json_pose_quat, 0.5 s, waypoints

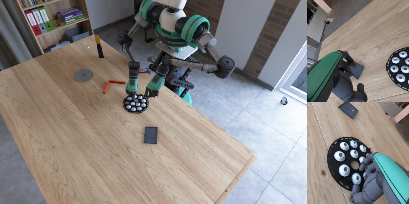R 475 86 766, 1 0 -100, 77 63 0, 22, tips 16 22 107, 17 73 107, 6 45 65, -10 42 57, -22 41 52. L 481 270 933, 0 1 -100, -99 -17 0, 27, tips 17 -18 107, 16 -76 107, 6 -44 74, -10 -41 66, -21 -39 60. Base. Camera 1023 848 1774, -46 -48 -75, -73 68 1
{"right": {"position": [0.475, 0.086, 0.766], "rotation": [0.002, 0.429, 0.903, 0.001], "gripper": 0.022, "thumb": [0.016, 0.022, 0.107], "index": [0.017, 0.073, 0.107], "middle": [0.006, 0.045, 0.065], "ring": [-0.010, 0.042, 0.057], "little": [-0.022, 0.041, 0.052]}, "left": {"position": [0.481, 0.270, 0.933], "rotation": [0.003, -0.765, 0.644, 0.002], "gripper": 0.027, "thumb": [0.017, -0.018, 0.107], "index": [0.016, -0.076, 0.107], "middle": [0.006, -0.044, 0.074], "ring": [-0.010, -0.041, 0.066], "little": [-0.021, -0.039, 0.060]}, "base": [0.000, 0.000, 0.000]}

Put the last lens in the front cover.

{"right": {"position": [0.475, 0.086, 0.783], "rotation": [0.002, 0.433, 0.901, 0.002], "gripper": 0.027, "thumb": [0.016, 0.018, 0.107], "index": [0.016, 0.076, 0.107], "middle": [0.006, 0.044, 0.074], "ring": [-0.010, 0.041, 0.064], "little": [-0.022, 0.041, 0.058]}, "left": {"little": [-0.021, -0.039, 0.059]}, "base": [0.000, 0.001, 0.000]}
